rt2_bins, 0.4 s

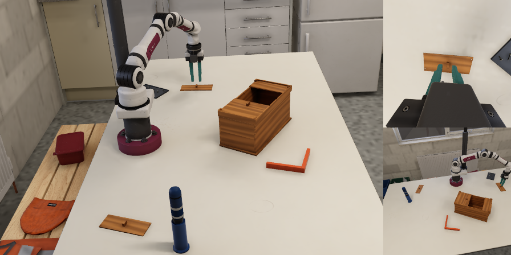R 201 494 50, 0 -1 -100, -100 7 0, 24. Camera 363 -1603 975, -8 87 -49, 100 5 -8

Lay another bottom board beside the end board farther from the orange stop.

0 127 130 127 128 128 128 178
